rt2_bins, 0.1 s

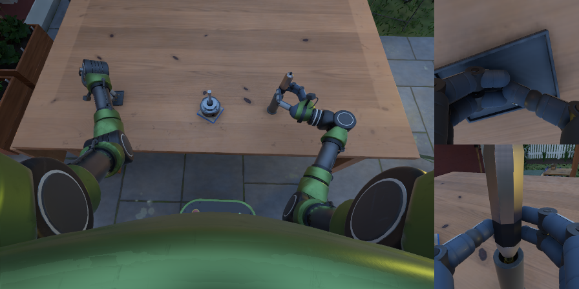R 581 -235 158, 86 50 -12, 51 -86 0, 22, tips 0 -19 143, 12 20 145, -12 19 145. L 617 519 8, 3 1 -100, 34 94 3, 0, tips 0 5 128, 12 -6 129, -12 -6 130. Base. Camera 91 3 825, 36 1 -93, 3 -100 0

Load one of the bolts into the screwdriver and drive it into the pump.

0 128 128 142 128 128 128 240 128 128 128 128 128 128 128 128 128 128 115 134 136 117 128 255 128 128 128 128 129 128 128 128 128 128 128 128
